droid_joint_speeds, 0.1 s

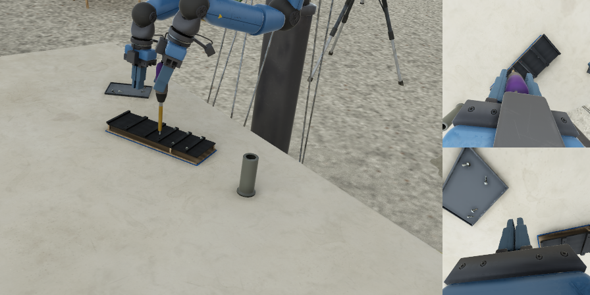R joints -19 -3 88 0 -80 1, 416 -101 70, 9 3 -100, -31 95 0, 7. L joints 0 2 103 11 -88 -32, 511 176 195, 29 -18 -94, -54 -84 -1, 37. Torso joints 816. Base. Camera 1222 1280 735, -57 -67 -48, -79 61 9

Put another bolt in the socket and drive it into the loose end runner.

[0.39, -0.11, 0.06, 0.31, 0.20, -1.82, 0.82, 0.00, 0.00, 0.00, 0.00, 0.00, 0.00, 0.71, 0.000, 0.000, 0.000, 0.00]
